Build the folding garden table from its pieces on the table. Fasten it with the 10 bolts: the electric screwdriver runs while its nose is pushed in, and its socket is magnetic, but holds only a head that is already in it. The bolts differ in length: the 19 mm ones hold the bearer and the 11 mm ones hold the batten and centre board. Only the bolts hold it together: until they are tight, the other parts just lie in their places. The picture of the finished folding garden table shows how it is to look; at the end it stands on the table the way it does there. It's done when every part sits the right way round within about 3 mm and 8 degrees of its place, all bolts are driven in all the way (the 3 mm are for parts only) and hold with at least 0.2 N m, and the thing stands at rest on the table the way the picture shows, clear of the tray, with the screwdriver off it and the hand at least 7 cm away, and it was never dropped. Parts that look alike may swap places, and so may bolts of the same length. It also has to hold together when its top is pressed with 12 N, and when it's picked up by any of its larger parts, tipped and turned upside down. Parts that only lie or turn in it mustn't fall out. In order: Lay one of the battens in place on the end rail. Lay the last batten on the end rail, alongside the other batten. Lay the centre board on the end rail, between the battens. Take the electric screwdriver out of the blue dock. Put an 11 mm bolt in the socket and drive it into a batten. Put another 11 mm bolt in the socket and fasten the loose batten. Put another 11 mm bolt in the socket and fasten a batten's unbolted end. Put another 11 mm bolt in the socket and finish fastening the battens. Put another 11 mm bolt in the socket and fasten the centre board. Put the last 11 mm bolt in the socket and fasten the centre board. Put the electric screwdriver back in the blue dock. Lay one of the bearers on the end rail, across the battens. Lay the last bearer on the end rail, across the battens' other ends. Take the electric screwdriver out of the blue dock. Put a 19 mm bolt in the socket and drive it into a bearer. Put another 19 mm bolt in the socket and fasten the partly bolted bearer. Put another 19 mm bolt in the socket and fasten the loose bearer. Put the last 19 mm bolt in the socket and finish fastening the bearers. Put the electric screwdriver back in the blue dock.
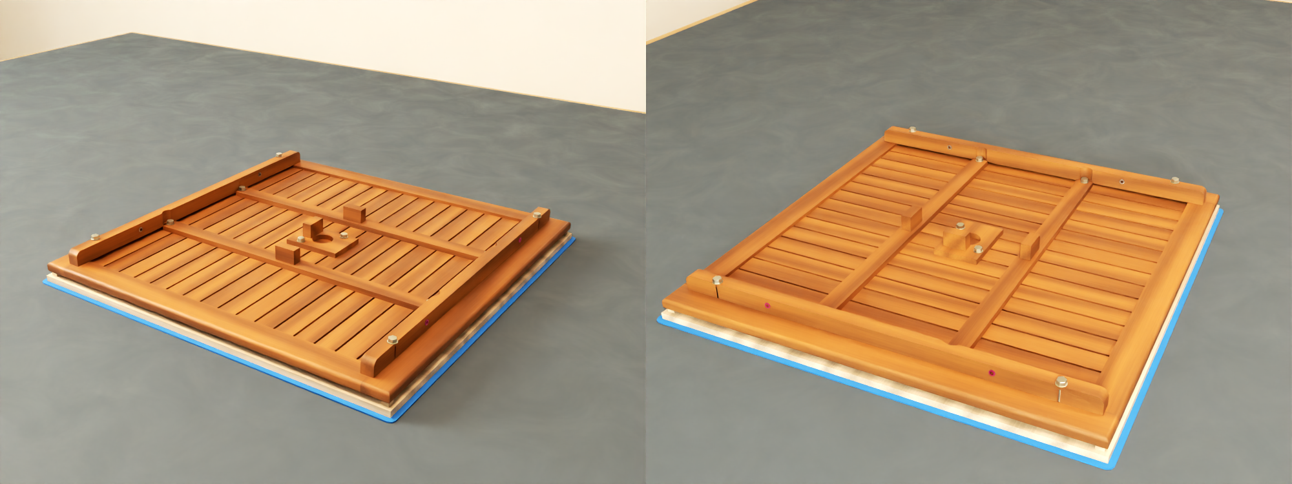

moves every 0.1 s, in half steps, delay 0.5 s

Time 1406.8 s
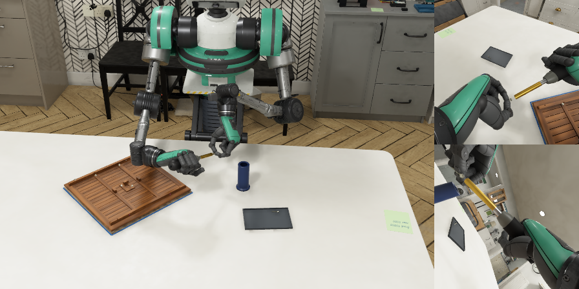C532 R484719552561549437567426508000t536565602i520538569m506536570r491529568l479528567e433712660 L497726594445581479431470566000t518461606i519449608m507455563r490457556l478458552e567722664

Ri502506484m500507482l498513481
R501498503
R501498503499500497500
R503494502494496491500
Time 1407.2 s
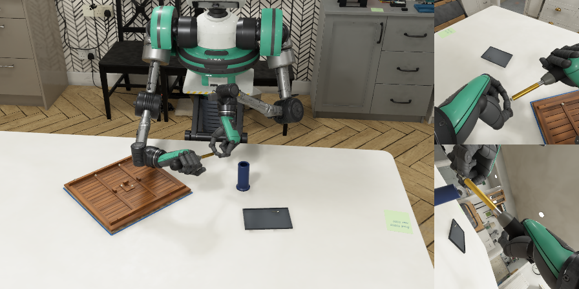C532 R485719553562547438566425509000t536565602i520538569m505536570r491529568l479528567e434713661 L497726594445581479431470566000t518461606i519449608m507455563r490457556l478458552e567722664

R506492502490494486500
R506488502488494482500
R506488502488494482500i501507484
R504488500488494482500
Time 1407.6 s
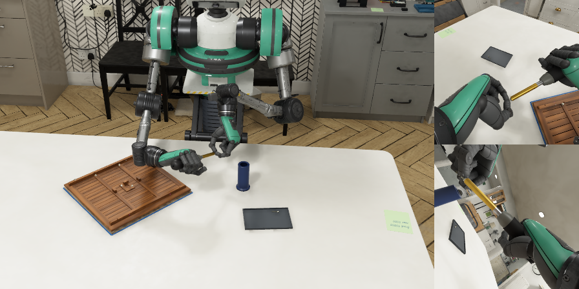C532 R486719554562547438566425509000t536565602i520538569m505536570r491529568l479528567e434713661 L497726594445581479431470566000t518461606i519449608m507455563r490457556l478458552e567722664

R506490499490494486500m500507482
hold
hold
hold
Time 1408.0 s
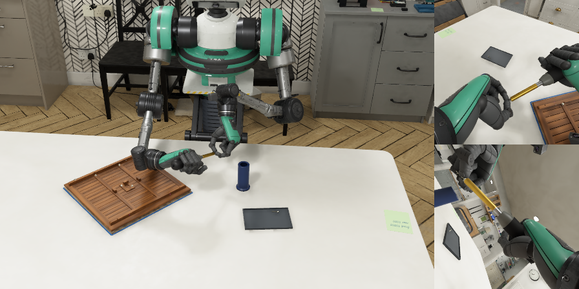C532 R487718554567540437560422515000t536565602i520538569m505536570r491529568l479528567e436713660 L497726594445581479431470566000t518461606i519449608m507455563r490457556l478458552e567722664

hold
hold
hold
Ri500507484m501507482
